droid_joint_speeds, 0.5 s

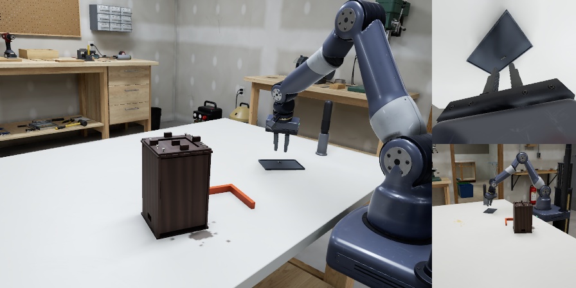R joints 18 40 84 -18 45 -121, 534 -209 66, 12 -27 -96, 91 41 -1, 24. Torso joints 405. Base. Camera -118 867 436, 64 -71 -29, -73 -68 6

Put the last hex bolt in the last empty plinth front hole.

[-0.32, 0.18, -0.19, -0.75, 0.51, 1.59, 0.78, 0.000, 0.000, 0.000, 0.000]
